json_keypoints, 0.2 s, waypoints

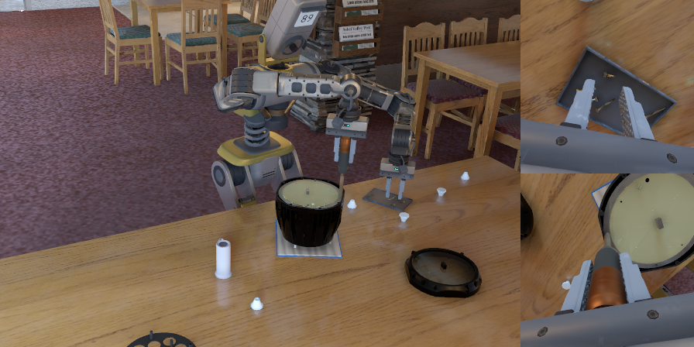R 515 -140 285, 0 -1 -100, -78 -63 0, 31. L 458 183 42, 0 0 -100, -80 -60 0, 30. Base. Camera 1605 -1303 991, -71 56 -44, 61 79 2
{"right": {"points": [514.8, -139.7, 405.2, 535.0, -124.5, 285.2, 495.7, -156.2, 285.2]}, "left": {"points": [458.3, 182.6, 162.3, 438.3, 167.7, 42.3, 478.5, 197.9, 42.4]}, "base": [0.0, 0.0, 0.000]}

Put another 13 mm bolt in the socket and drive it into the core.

{"right": {"points": [515.5, -140.2, 400.6, 523.4, -134.2, 280.6, 507.8, -146.8, 280.7]}, "left": {"points": [458.8, 182.5, 162.1, 438.6, 167.6, 42.1, 478.9, 197.8, 42.1]}}
